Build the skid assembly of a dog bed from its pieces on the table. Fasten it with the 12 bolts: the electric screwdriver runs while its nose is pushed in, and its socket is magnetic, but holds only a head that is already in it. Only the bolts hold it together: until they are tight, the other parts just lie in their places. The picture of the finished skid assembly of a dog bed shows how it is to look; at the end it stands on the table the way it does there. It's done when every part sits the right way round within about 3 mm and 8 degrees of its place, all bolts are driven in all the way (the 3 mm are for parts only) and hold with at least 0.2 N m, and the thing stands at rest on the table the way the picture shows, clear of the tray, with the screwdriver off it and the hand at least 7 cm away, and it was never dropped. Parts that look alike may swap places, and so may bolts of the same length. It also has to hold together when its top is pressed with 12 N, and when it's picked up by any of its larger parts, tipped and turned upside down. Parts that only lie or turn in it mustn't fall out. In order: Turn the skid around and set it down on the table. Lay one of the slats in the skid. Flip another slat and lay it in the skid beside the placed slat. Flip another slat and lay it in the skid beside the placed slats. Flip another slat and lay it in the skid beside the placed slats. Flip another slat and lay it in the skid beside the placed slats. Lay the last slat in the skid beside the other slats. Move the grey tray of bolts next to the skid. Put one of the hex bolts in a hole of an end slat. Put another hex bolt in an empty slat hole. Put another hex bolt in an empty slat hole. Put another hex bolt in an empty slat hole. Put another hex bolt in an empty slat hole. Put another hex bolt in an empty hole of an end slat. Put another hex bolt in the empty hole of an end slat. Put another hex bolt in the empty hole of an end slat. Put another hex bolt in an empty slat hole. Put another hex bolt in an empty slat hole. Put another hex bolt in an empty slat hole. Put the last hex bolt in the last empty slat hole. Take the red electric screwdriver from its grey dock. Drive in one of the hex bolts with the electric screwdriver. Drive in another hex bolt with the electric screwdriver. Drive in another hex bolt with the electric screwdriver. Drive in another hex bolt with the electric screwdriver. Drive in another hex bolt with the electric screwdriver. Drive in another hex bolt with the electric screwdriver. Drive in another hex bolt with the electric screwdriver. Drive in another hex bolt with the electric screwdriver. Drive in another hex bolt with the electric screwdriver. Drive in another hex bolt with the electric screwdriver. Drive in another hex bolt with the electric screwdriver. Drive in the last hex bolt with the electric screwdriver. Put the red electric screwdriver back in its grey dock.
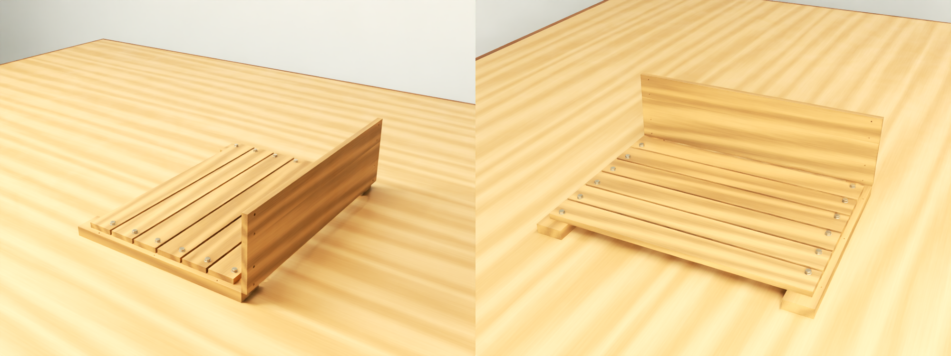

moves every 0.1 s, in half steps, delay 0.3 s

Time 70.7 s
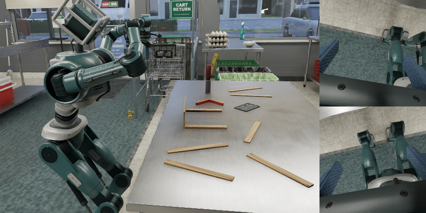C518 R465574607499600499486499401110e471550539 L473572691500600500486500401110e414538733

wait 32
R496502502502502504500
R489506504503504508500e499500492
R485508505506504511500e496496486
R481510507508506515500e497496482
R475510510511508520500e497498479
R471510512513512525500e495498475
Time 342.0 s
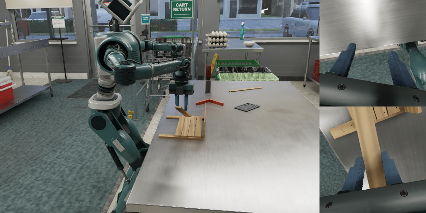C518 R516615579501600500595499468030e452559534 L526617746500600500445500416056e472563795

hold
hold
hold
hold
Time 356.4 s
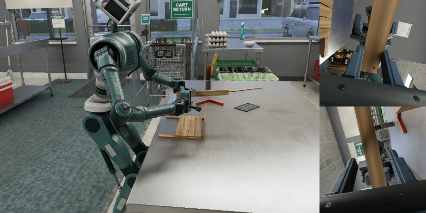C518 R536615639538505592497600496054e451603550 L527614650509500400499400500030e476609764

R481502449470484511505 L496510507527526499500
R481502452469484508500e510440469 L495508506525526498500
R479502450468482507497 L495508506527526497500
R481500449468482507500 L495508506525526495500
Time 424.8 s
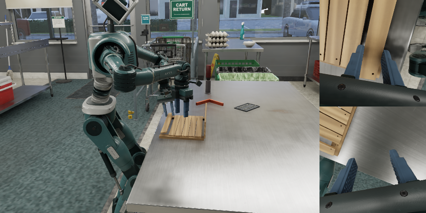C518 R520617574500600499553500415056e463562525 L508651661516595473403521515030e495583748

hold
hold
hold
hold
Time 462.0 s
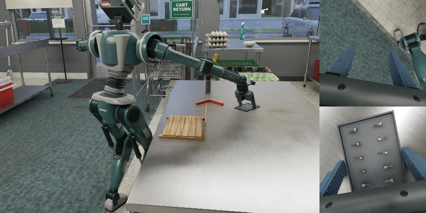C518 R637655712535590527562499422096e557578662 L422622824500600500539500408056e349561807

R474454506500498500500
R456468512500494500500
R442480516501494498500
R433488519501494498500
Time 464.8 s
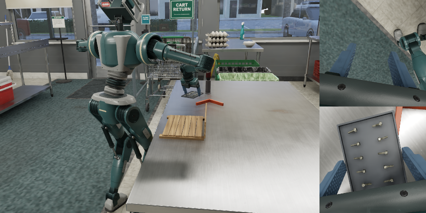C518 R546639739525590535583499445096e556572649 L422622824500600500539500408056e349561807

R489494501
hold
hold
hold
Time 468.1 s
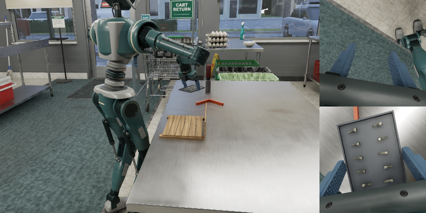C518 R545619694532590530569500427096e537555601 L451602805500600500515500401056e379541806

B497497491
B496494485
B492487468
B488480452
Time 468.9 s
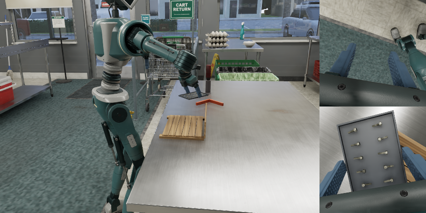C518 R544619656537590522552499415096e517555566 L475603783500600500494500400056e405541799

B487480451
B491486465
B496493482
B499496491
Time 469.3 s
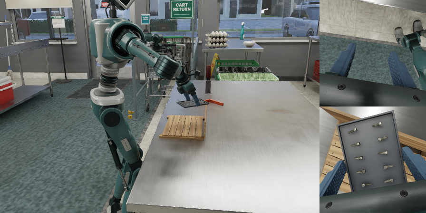C518 R537619621541590515535500406096e495555539 L494602759500600500475500403056e427541789

R500494503 B499493485
B497485468
B495477453
B494472443
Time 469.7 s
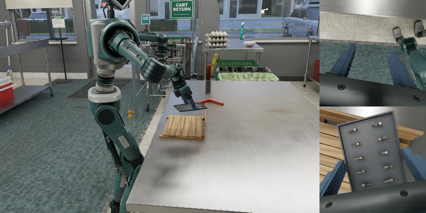C518 R534619611542590512530499405096e488555532 L499603751500600500470500405056e434541785

B493469438
B493469437
B493472442
B494477451
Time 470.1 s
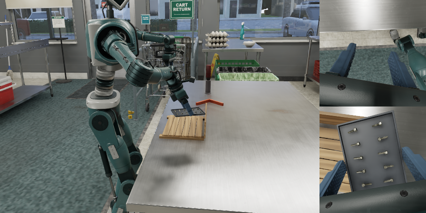C518 R527619584543590506515500401096e467555511 L513603728500600500456500410056e456541770

B496483464
B498491480
hold
hold
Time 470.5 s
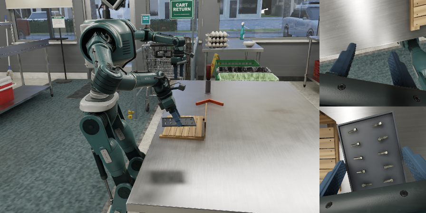C518 R514619556544590499498500400096e445555496 L524602700500600500441500419056e473541753

hold
hold
hold
hold
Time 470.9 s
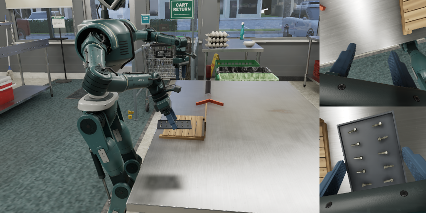C518 R512619554544590498496499400096e444555495 L525603698500600500440500420056e474541752

hold
hold
hold
hold
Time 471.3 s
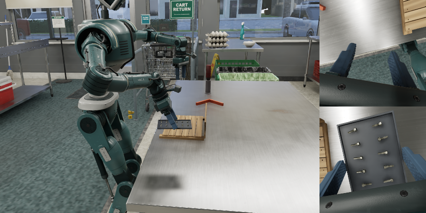C518 R512619553544590498496500400096e444555495 L525603697500600500440500420056e474541752

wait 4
R499498502
R499510502
R500524503
R499536504
R500546506500498500500
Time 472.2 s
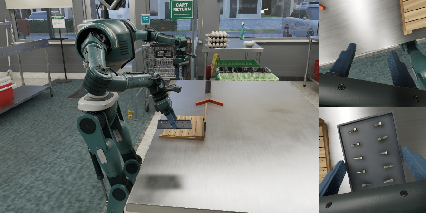C518 R512620553544590498496499400096e444556495 L525603697500600500440500420056e474541752

R502554504
R503560505
R503562508
R503558508500498500500
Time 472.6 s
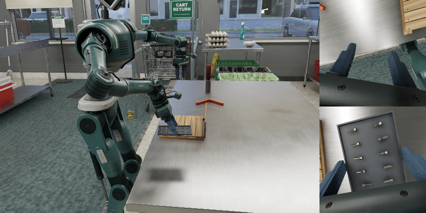C518 R512630554544590498497500400096e445561497 L525603697500600500440500420056e474541752

R502550504
R499544502
R499536502e508514509
R499526502
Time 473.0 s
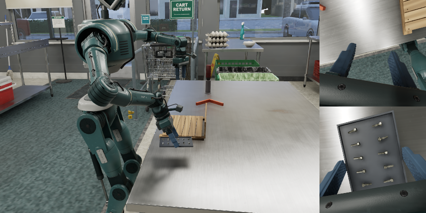C518 R514645556543590499498500400096e447568501 L525603697500600500440500420056e474541752

R499516502
R497512500
R498506499
R498504499
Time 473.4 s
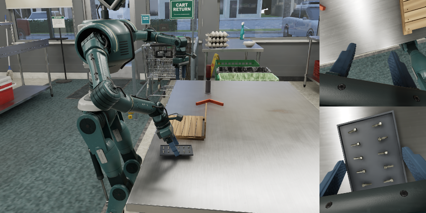C518 R514653556543590499498500400096e448572503 L525603697500600500440500420056e474541752

R499502502
R499504502
hold
hold
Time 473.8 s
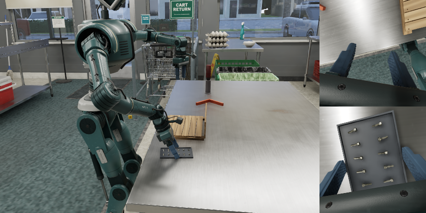C518 R514655556544590498498499400096e448572503 L525602697500600500440500420056e474541752

hold
hold
hold
hold
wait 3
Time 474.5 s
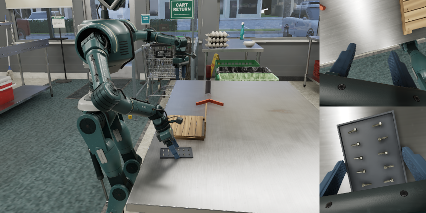C518 R514655556544590498498499400096e448572503 L525602697500600500440500420056e474541752

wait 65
R499508502500500500514
hold
hold
hold
hold
hold
hold
R500508503
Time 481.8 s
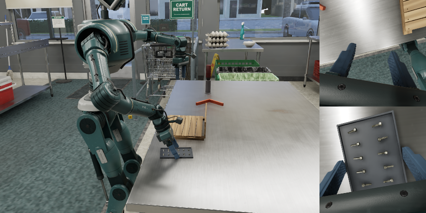C518 R514655555544590498498499400106e448572503 L525602697500600500440500420056e474541752

R500504503
R499488502500498503500
R497466495500496506489
R492450475501490511500
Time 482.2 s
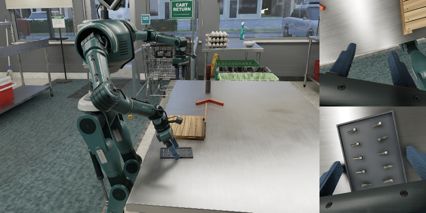C518 R514655556544590498498499400109e448573503 L525603697500600500440500420056e474541752

R486444461500484518481
R484444454498480524500
R485444453496478526486
R485444456496476526500
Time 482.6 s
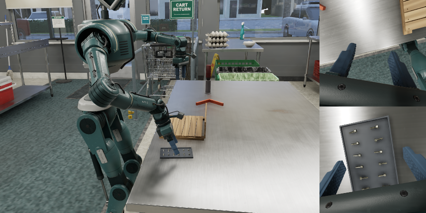C518 R512646551536593501505499400089e446564499 L525602697500600500440500420056e474541752

R484444457495476525486
R484444457495478525500
R483446459493478523489
R486452461493480520500
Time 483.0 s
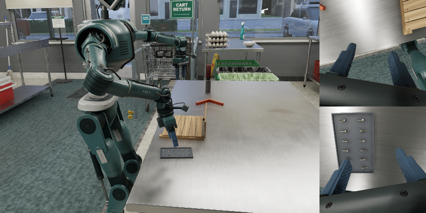C518 R508633541517598503523499403067e444553494 L525602697500600500440500420056e474541752

R491460468493484518500
R494478482497492510500
hold
hold
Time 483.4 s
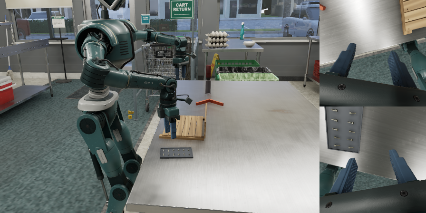C518 R505622533502600500538499407056e443548493 L525602697500600500440500420056e474541752

R500500500
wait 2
B500499505
B499496518
B498493535
B497490550
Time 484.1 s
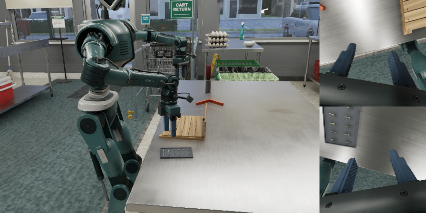C518 R505621532500600499538499408056e444548493 L525602697500600500440500420056e474541752

B496487560
B496486565
B497486564
B497488557
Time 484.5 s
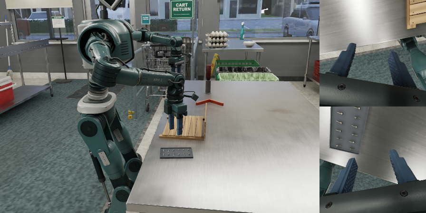C518 R515621540500600500549499413056e461548493 L515603706500600500450500414056e454541754

B497491546
B498494532
B499497515
hold
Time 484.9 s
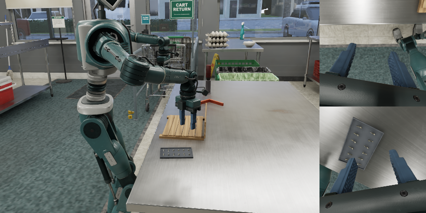C518 R527621553500600500565499424056e482548497 L496602716500600500467500406056e429541752

hold
hold
hold
hold
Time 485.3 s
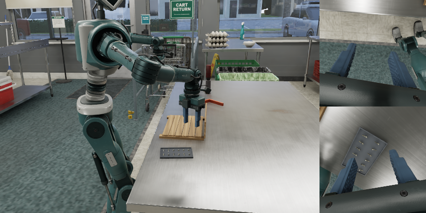C518 R530621556501600500568499426056e485548498 L492602718500600500471500404056e425541752

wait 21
R498500499500502500503
R493506499496514505500
R487512497492528509493
R484516497492534512500
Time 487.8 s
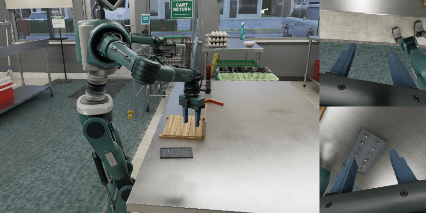C518 R529621556501600500567499426059e484548498 L492603718500600500471500404056e425541752

R484516497492534512495
R485516495492534512500
R484514494494534513500
R483512496495534515500
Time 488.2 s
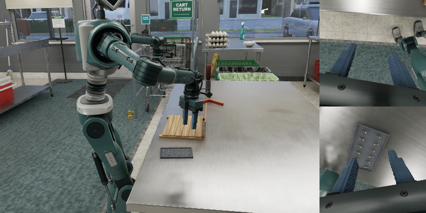C518 R526624555492600495548499412049e487550500 L492602718500600500471500404056e425541752

R484512497495534515496
R484514497497534513500
R485514495498534514500
R487514497498534514500
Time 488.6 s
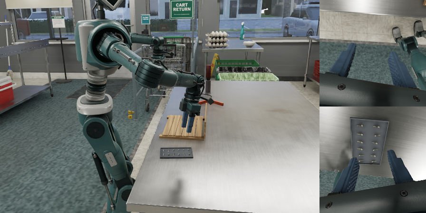C518 R523628554480598494523499403045e488552501 L492602718500600500471500404056e425541752

R487514497500534513496
R485514495501534514500
R485514495501534514500
R487514497502534513500
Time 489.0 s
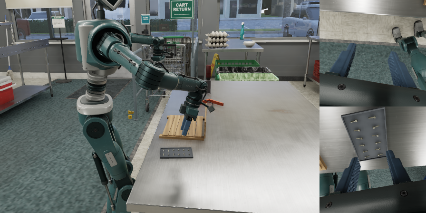C518 R520631553469595500497499400041e487554501 L492603718500600500471500404056e425541752

R485514495504534514496
R485514495504534514500
R485514495505534512500
R488514495507534514500
